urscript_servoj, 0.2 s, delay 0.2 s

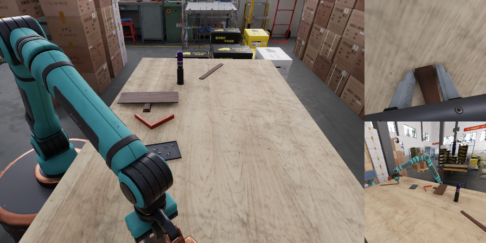R joints 50 22 91 0 67 11, 566 -612 13, 0 -1 -100, 87 49 0, 36. Base. Camera 601 -898 572, 10 81 -58, 99 -14 -1
servoj([0.8778, 0.3874, 1.5852, -0.0035, 1.1648, 0.1862])
rq_move(171)
set_base([0.000, 0.000, 0.0000])

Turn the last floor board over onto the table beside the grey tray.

servoj([0.8777, 0.3893, 1.5815, -0.0037, 1.1687, 0.1863])
rq_move(185)
